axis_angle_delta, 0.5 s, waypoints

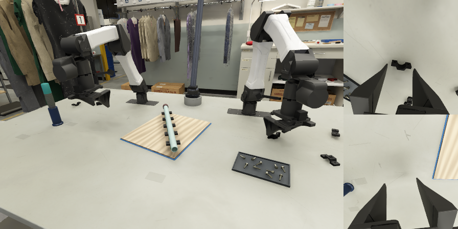R 399 -296 114, -7 0 -100, -1 100 0, 75. L 279 394 29, 1 2 -100, -57 82 1, 64. Camera 971 268 381, -84 -35 -41, -37 93 -4

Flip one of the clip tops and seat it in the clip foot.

right position: 0.0 0.0 0.0
left position: 0.5 0.4 -0.3; rotation: -0.61 0.79 0.02 26.0
